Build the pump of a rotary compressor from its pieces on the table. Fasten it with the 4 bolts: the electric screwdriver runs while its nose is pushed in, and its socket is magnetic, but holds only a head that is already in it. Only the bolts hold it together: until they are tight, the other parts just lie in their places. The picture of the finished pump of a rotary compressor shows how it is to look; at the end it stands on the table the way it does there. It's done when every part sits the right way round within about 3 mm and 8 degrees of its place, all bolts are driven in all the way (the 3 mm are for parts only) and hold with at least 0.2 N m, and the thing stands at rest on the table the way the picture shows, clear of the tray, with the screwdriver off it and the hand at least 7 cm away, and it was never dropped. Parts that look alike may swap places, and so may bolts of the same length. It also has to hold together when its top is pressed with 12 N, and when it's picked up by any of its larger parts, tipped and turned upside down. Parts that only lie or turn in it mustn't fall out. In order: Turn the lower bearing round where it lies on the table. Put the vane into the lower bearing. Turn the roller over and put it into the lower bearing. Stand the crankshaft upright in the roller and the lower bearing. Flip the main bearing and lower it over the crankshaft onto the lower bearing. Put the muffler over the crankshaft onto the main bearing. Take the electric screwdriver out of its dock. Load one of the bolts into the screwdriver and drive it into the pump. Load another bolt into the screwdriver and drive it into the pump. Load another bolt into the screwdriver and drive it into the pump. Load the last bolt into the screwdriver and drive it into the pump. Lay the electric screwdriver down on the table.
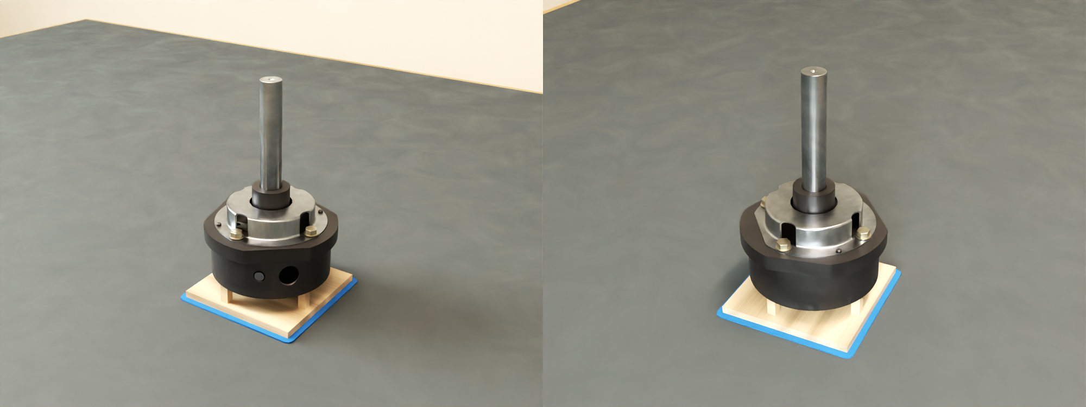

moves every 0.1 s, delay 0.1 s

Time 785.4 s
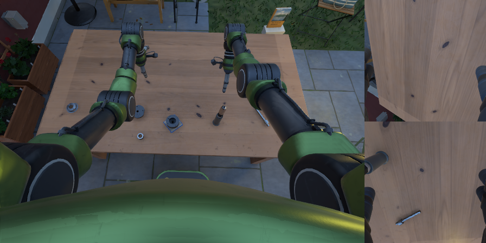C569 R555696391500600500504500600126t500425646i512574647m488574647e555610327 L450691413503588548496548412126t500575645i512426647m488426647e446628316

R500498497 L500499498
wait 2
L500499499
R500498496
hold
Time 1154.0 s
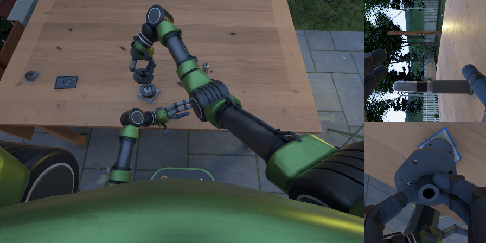C568 R457661372484597484585522549016t500485643i512518645m488518645e523617314 L507674334595499531498600509095t500557646i512445647m488445647e446651228

R499498497501500499500
R498498497503500496500
R497498497504500493500
R497498497505500491500
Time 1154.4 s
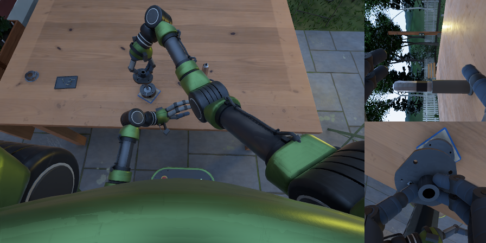C568 R457661371486598486585519549016t500485643i512518645m488518645e522618313 L506674334595499531498600509095t500557646i512445647m488445647e446651228

R497498497506500490500
R498498497506500489500
R498498497506500489500
R499498498505500490500
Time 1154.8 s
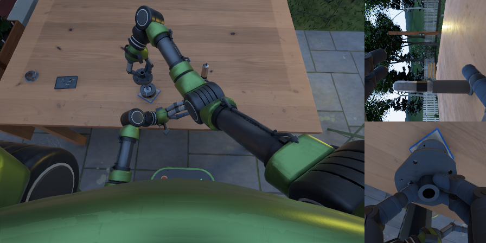C568 R456661371498600492587506550016t500485643i512518645m488518645e519617312 L507674334595499531498600509095t500557646i512445647m488445647e446651228

R499499498504500492500
R500500498503500494500
hold
R501500499
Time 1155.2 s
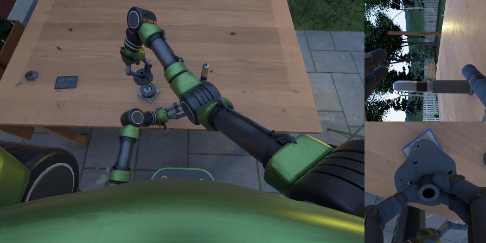C568 R455662371507600497587496550016t500485643i512518645m488517645e516616311 L507674334595499531498600509095t500557646i512445647m488445647e446651228

R501499499
hold
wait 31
Rt500514495
hold
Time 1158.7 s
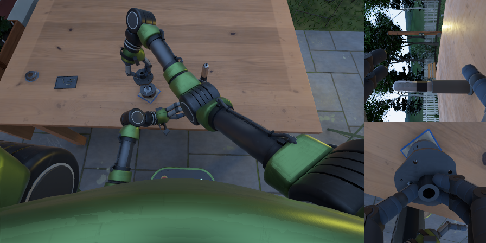C568 R455662371508600497587495550016t500485643i512518645m488517645e516616311 L507674334595499531498600509095t500557646i512445647m488445647e446651228

hold
Ri500487495
Rt500515494
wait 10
R501498499
R501500499
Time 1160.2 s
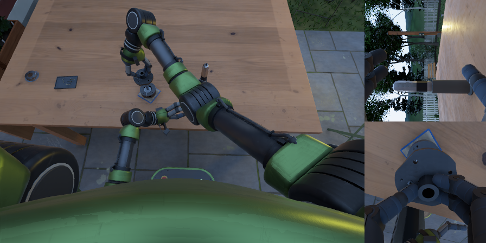C568 R455662371508600497587495550016t500484644i512517645m488517645e516616311 L507674334595499531498600509095t500557646i512445647m488445647e446651228

R501502499
R501506499500499501500
R502510499
R502514499t500515493
